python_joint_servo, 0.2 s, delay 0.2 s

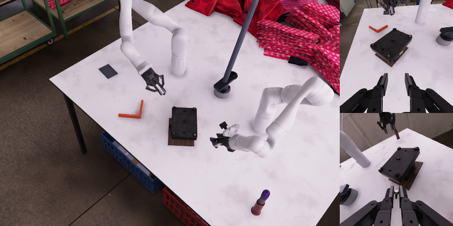R joints -57 54 -59 125 -26 35 97, 375 -168 172, -3 86 -51, 91 -19 -38, 11. L joints -50 40 -44 106 -20 63 122, 420 264 201, -13 -73 -67, -98 18 0, 37. Camera 1298 722 1573, -47 -42 -78, -69 72 3
right.servo_j([-0.988, 0.936, -1.022, 2.186, -0.462, 0.618, 1.693])
right.gripper.move(0.011)
left.servo_j([-0.881, 0.700, -0.762, 1.846, -0.350, 1.100, 2.135])
left.gripper.move(0.037)

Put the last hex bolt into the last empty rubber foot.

right.servo_j([-0.953, 1.211, -1.110, 2.192, -0.390, 0.487, 1.934])
right.gripper.move(0.006)
